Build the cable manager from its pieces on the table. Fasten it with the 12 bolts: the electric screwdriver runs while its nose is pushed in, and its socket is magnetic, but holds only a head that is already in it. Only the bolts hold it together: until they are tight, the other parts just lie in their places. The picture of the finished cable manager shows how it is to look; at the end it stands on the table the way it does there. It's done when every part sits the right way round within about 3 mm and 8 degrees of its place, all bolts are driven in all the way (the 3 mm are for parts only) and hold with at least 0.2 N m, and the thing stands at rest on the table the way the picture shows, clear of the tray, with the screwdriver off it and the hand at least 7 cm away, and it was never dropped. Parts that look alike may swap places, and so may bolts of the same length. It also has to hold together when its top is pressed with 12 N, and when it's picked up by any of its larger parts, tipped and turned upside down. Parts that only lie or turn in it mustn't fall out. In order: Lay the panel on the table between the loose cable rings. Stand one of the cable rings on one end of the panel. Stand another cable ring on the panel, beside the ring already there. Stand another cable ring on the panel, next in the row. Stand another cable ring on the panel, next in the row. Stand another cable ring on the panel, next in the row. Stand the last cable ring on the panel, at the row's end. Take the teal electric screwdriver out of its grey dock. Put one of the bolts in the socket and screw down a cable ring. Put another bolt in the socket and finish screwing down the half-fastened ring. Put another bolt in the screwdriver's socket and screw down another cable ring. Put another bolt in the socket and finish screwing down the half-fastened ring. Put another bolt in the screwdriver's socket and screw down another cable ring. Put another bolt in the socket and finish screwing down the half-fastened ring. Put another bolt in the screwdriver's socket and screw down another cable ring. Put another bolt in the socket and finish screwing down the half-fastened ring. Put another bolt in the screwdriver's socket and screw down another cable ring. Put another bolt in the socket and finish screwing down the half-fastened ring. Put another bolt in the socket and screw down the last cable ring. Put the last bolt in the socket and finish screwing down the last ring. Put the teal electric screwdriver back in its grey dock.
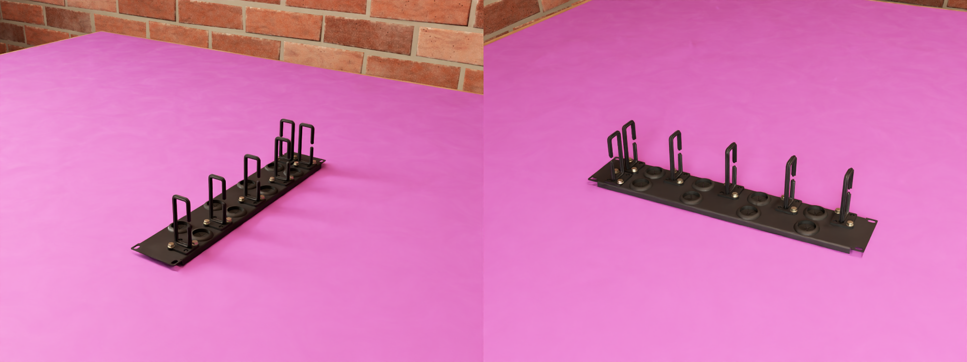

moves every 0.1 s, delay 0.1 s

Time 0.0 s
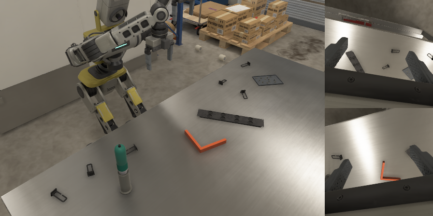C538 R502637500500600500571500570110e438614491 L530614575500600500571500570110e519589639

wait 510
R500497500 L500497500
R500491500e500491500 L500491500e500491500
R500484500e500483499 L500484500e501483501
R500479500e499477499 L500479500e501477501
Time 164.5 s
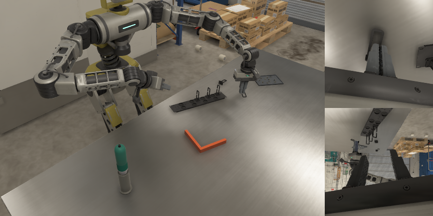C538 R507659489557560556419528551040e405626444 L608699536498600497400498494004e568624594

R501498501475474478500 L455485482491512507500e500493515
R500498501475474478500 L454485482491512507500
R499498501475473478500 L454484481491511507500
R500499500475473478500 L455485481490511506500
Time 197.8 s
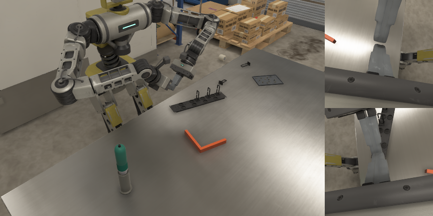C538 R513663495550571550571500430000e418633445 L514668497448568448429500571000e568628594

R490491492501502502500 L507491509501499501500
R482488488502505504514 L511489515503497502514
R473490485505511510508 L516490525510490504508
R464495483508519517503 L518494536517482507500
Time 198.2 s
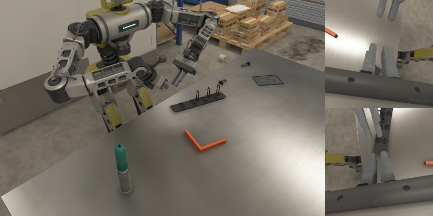C538 R507659491549572549567505426014e413631445 L518664503448568449426495568014e568626599

R457499481509526522500 L520496543522476510500
R452501480510530524506 L521496546525472511511
R452502479510531524500 L522496547525470511500
R453501478510532523506 L521497547525469510507
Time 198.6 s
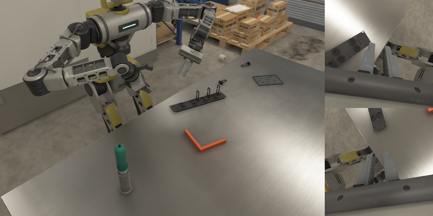C538 R488658483542580542526533409018e396624446 L527662522456578455410466529017e566620615

R454501477509533522500 L522498547524468509500
R453501475507534522506 L523498547523467508506
R452501475506535521500 L524498548522465507500
R453501477506535520505 L524498549521465506505
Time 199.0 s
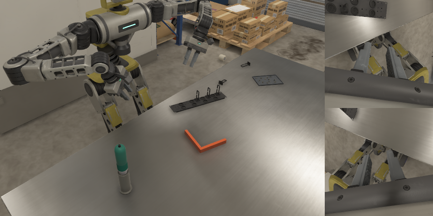C538 R467659472534588532467543416030e379618453 L537661542465587464416454471029e560615632

R453501478505536519500 L524498549520464505500
R453501478504537518506 L525499548519464504506
R453501478503537517500 L525499547518463503500
R454501479502537516506 L524498547518462502506e476499523
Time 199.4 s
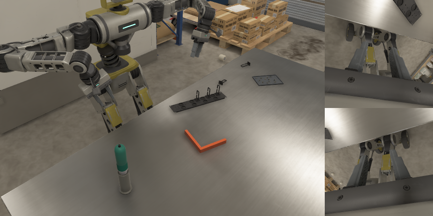C538 R446659463524594523418532452041e364611463 L547660563476593474450465421040e548612647

R453500478500538515500 L524498547516462501500
R451498476499538514506 L523498547515462500506
R451497477498539512500e482490528 L523498548514461499500e475497517
R452499478498539511505 L523498549513460497505
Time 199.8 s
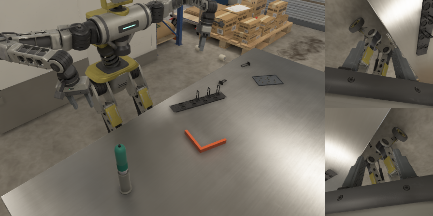C538 R425659453513598513401513507053e354606476 L557659584486598485504486401052e537611657

R452500479497538510500 L523498548511461496500
R452500481496537510500 L522499547510462496503
R461498484496531508500 L519498539508469496500
R474499489496522505500 L514498528506478496500
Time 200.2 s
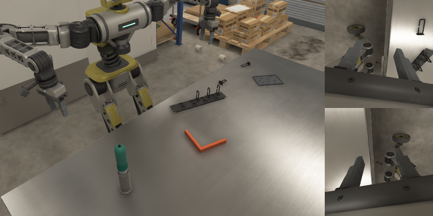C538 R404658444503600503420501560058e348601488 L567658604497600496558498419060e526609663

R487501494498512503500 L508498515503488498500
R496501498499504501505 L502499506
hold
R500500500500500500497
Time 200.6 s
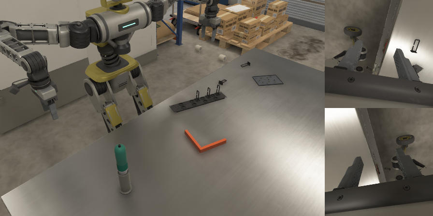C538 R399658442500600500430500572063e347599491 L570657610500600499570500429060e522608665

hold
hold
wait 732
B499500500
B498500500
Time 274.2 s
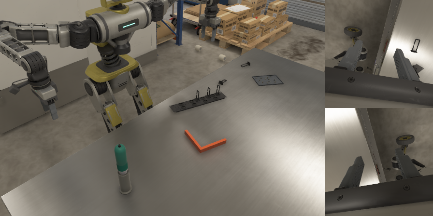C538 R399658442500600500430500572060e347599491 L570657610500600499570500428060e522608665

B497500500
B497500500
B496500500
B495500500
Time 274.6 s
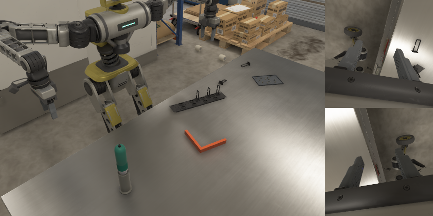C538 R398658443500600500430500572060e346599492 L569657611500600499570500428060e522608665

B494500500
B494500500
B493500500
B492500500
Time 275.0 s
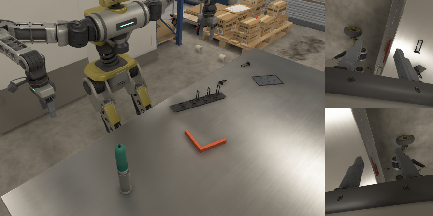C538 R397658445500600500430500572060e344599494 L567657613500600499570500428060e520608667

B491500500
B491500500
B490500500
B489500500
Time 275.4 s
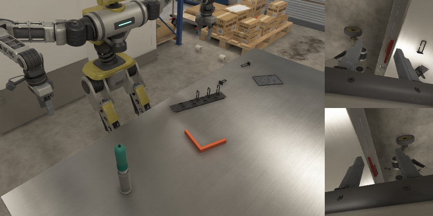C538 R394658447500600500430500572060e342599497 L564657616500600499570500428060e517608670

B489500501
B488500501
B487500500
L500500500 B487500500
